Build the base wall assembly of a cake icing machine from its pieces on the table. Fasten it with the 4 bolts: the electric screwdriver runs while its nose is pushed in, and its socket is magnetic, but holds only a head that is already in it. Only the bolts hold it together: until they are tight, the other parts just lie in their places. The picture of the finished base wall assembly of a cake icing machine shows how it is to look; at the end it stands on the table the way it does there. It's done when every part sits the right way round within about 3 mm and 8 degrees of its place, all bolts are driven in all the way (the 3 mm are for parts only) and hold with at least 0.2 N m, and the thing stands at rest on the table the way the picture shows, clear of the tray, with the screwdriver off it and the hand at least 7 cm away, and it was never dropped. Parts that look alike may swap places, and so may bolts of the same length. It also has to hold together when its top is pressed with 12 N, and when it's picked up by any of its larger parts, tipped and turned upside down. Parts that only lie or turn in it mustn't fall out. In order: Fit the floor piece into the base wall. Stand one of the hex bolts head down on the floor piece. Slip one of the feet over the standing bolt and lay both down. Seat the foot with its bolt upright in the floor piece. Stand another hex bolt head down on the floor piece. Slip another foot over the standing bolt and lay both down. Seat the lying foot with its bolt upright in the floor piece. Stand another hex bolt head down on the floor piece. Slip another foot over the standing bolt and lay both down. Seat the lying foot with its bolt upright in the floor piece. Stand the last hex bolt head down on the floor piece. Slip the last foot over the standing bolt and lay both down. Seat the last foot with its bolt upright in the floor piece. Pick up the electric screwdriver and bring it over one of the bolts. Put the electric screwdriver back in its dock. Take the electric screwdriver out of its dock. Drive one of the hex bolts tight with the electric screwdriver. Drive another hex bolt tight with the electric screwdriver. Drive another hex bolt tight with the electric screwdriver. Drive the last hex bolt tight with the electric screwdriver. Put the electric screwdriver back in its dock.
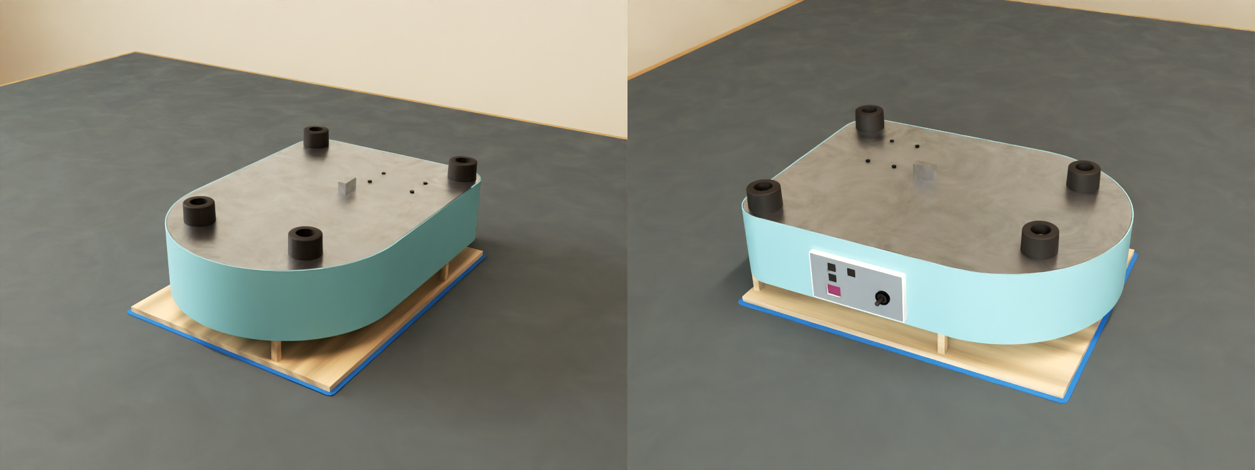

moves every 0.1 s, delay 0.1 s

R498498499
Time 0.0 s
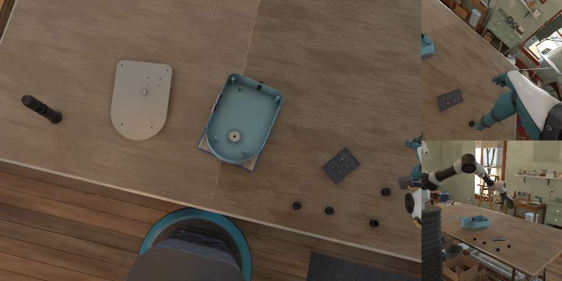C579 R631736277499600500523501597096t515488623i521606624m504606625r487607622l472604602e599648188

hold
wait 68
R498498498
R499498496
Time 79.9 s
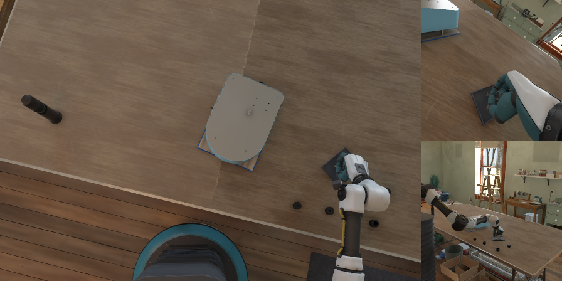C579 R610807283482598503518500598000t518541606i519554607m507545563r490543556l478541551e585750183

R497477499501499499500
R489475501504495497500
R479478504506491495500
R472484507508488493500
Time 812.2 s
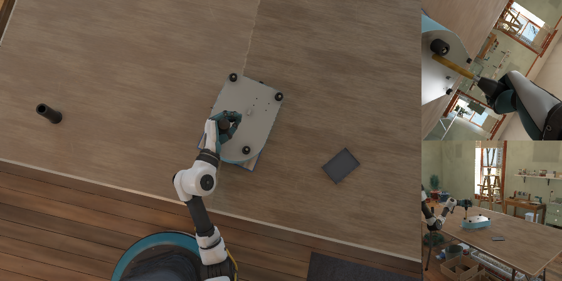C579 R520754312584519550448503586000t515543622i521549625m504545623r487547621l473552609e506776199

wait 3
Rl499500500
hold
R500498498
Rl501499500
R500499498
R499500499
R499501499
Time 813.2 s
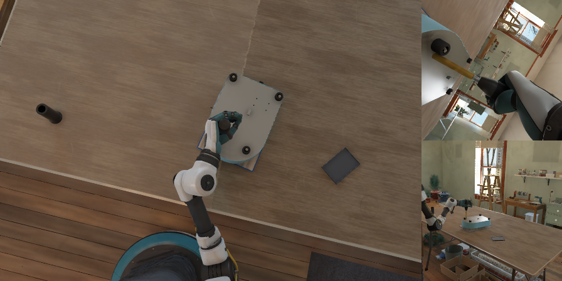C579 R520754312584520550448502586000t515543622i521549625m504545623r487547621l472552609e506776199

R499500498
R499499498
R499499499
hold
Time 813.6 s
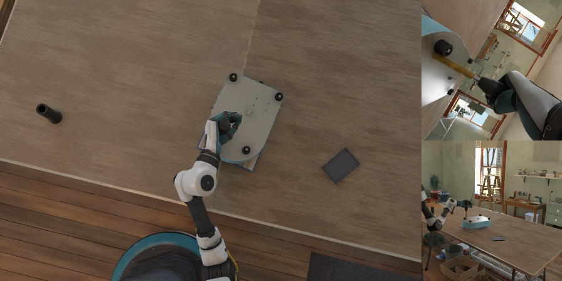C579 R520755312584520550448503586000t515543622i521549625m504545623r487547621l473552609e506776199

R500499499
hold
hold
hold
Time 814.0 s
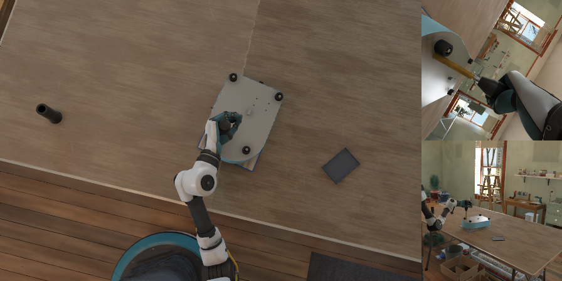C579 R520756312584520550448502586000t515543622i521549625m504545623r487547621l472552609e507776199

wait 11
Rl501499500
hold
hold
hold
hold
Rl501499499
hold
hold
Rl501500500
hold
hold
hold
hold
hold
hold
hold
Rl499500500
hold
hold
Rl501499500
Rl502499500
hold
hold
hold
hold
hold
hold
hold
Rl500499500
hold
hold
hold
hold
hold
hold
hold
hold
hold
hold
R500498499
Rl502499499
hold
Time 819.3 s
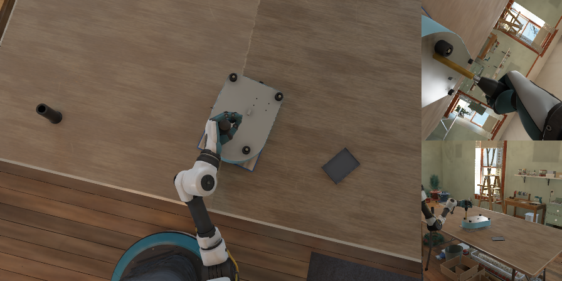C579 R520756312584520550448502586000t515543622i521549625m504545623r487547621l472551609e507776199

Rl501499500
Rl500501500
hold
Rl501500500
hold
R499498498
Rl500499500
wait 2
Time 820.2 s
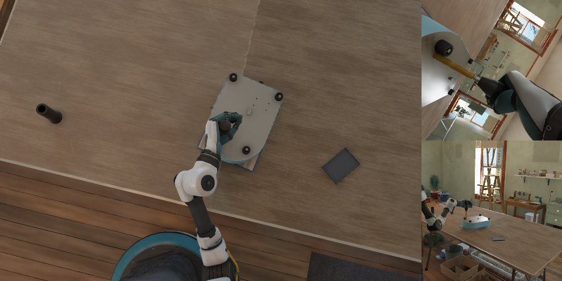C579 R520756312584520550448502586000t515543622i521549625m504545623r487547621l473552609e507776199

hold
hold
hold
R500497499
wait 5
Rl501499499
hold
R499498499
hold
Rl500501500
hold
hold
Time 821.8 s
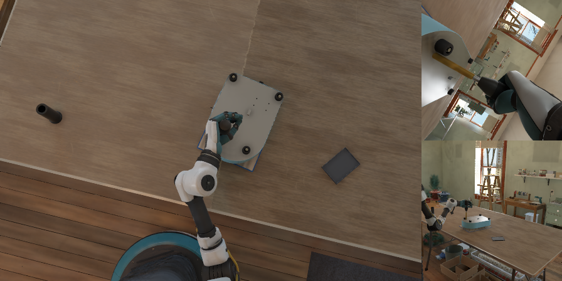C579 R520755312584520550448502586000t515543622i521549625m504545623r487547621l473552608e507776199

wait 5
Rl500501500
hold
hold
R500497498
hold
hold
hold
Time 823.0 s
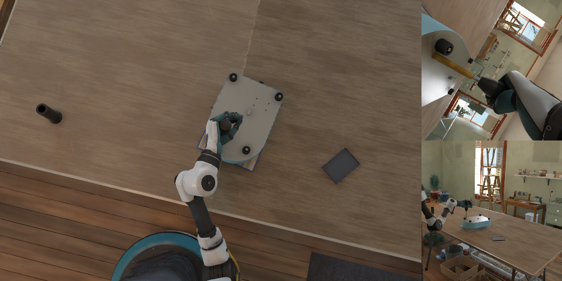C579 R520755312584520550448502586000t515543622i521549625m504545623r487547621l473553608e507776198

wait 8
R500497499
hold
Rl499500500
hold
hold
hold
Rl501500500
hold
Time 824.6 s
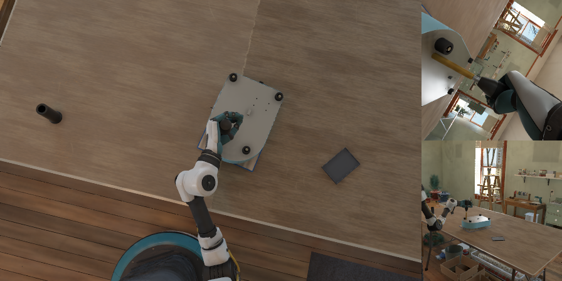C579 R521755312584520550448502586000t515543622i521549625m504545623r487547621l472553608e508776199

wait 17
Rl499500500
hold
hold
Rl501500500
hold
hold
hold
hold
hold
hold
Rl499500500
hold
hold
Rl501500500
hold
hold
hold
hold
Rl499500500
hold
hold
Rl501500500
hold
hold
hold
hold
Rl499500500
hold
hold
Rl501500500
hold
hold
hold
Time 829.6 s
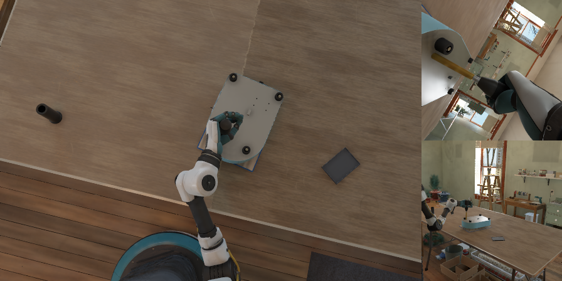C579 R521755312584520550448502586000t515543622i521549625m504545623r487547621l473555609e507776198

hold
hold
hold
Rl499500500
hold
hold
Rl501500500
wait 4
R499496498
R499492498
R499487499
R498483499
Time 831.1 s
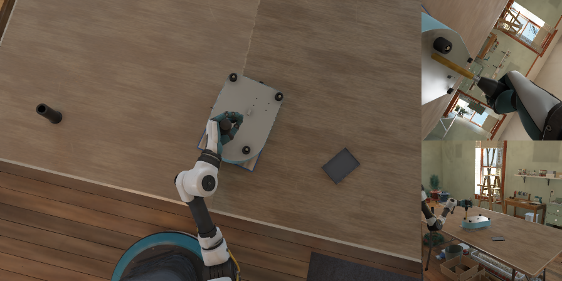C579 R521755312584520550448502586000t515543622i521549625m504545623r487547621l473555609e508776199

R495482500500500501500
R490486501l499500500
R486492502
R487498501
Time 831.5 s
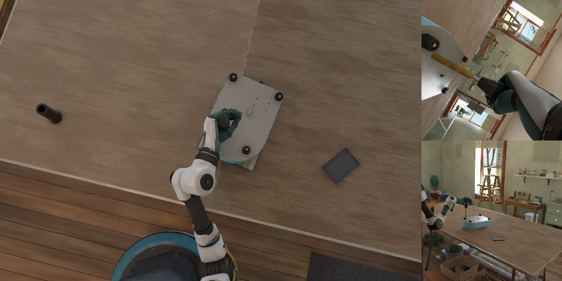C579 R518749313584520550448502586000t515543622i521549625m504545623r487547621l472555609e505775202

R490499500l501500500
R494500500l501499500
R497501499
R499501499
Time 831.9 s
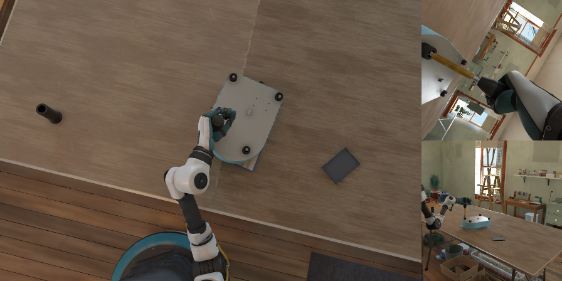C579 R515750313584520550448502586000t515543622i521549625m504545623r487547621l473555609e500776203

hold
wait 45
R499498498l499500500
R499499498
hold
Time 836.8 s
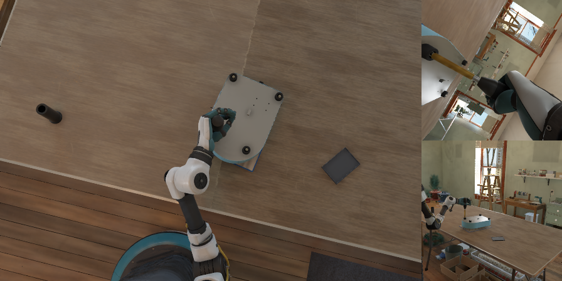C579 R515750313584520550448502586000t515543622i521549625m504545623r487547621l472554609e500776202

R499498499l501500500
Rl501499500
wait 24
Rl501500500
hold
hold
hold
hold
hold
hold
hold
hold
Rl499500500
hold
hold
Rl501499500
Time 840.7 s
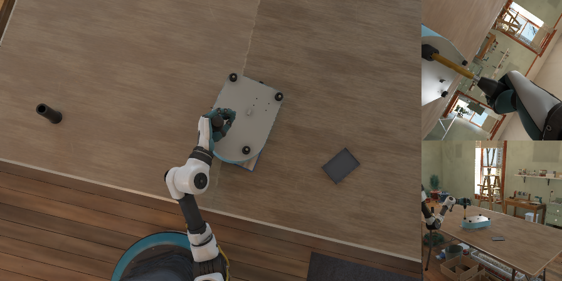C579 R515751313584520550448502586000t515543622i521549625m504545623r487547621l473554609e500776202

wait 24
Rl500499500
hold
hold
hold
hold
hold
hold
hold
hold
hold
hold
hold
hold
hold
hold
hold
hold
hold
Rl501499500
hold
hold
hold
hold
hold
hold
hold
hold
Rl501499499
hold
hold
Rl500501500
hold
hold
hold
hold
hold
hold
hold
hold
hold
hold
hold
hold
hold
hold
hold
hold
hold
hold
Rl499500500
hold
hold
Rl501499500
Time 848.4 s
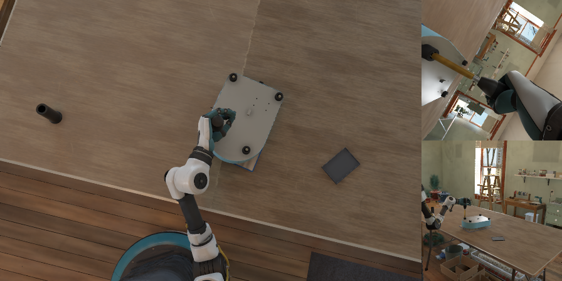C579 R515751313584520550448502586000t515543622i521549625m504545623r487547621l472553609e500776202

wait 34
R499498499
hold
hold
R499498499
hold
R499499499
hold
hold
hold
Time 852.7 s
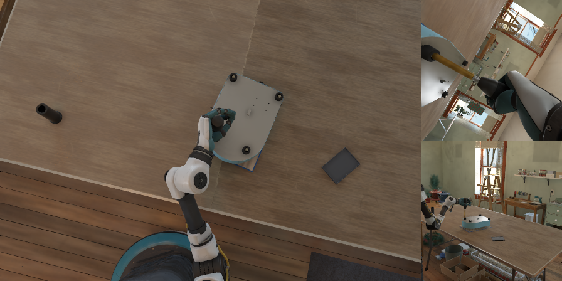C579 R515751314584520550448502586000t515543622i521549625m504545623r487547621l473553609e500776202

hold
hold
hold
hold
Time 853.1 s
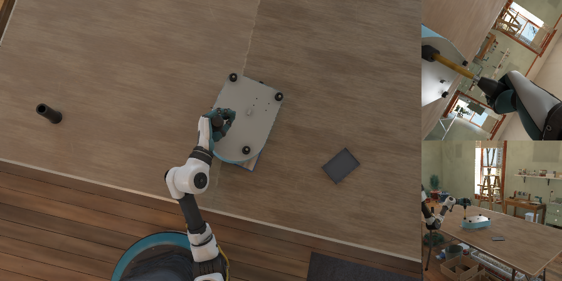C579 R515751314584520550448502586000t515543622i521549625m504545623r487547621l473553609e500776202

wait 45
R500497498
hold
R499498498
hold
